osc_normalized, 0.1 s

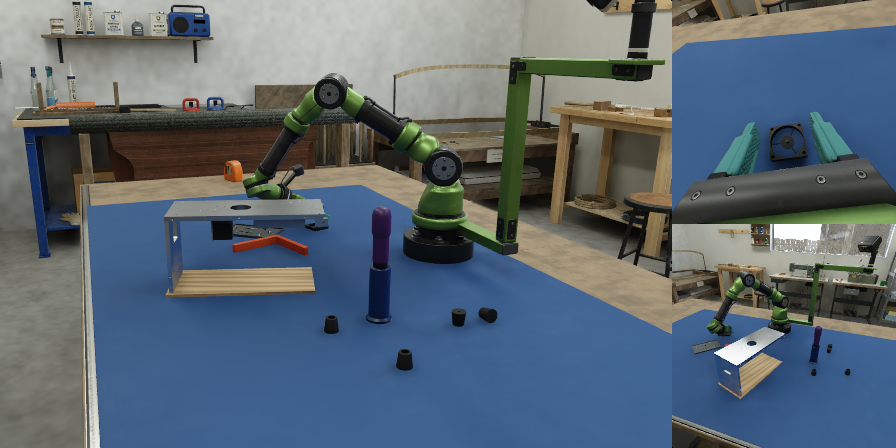R 203 -306 35, -83 -25 -50, -29 96 0, 66. Camera 768 1223 473, -36 -89 -27, -93 38 1

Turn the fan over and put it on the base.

[0.004, -0.002, -0.033, 0.000, 0.000, 0.000, -0.40]
